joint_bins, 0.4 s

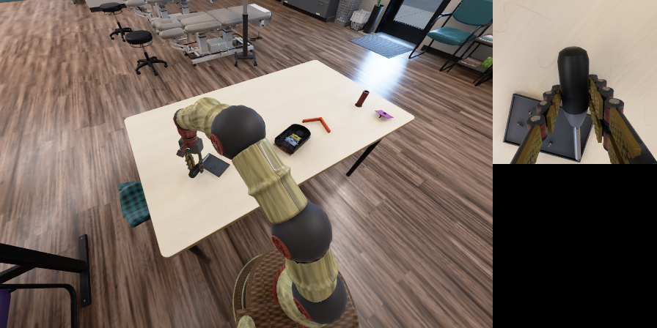R joints -30 32 19 73 8 61 48, 586 360 58, -14 5 -99, 38 93 -1, 36. Torso joints 71. Base. Camera 49 186 793, 58 -8 -81, -13 -99 0

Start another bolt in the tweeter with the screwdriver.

127 125 128 130 128 128 129 0 128 128 128 128
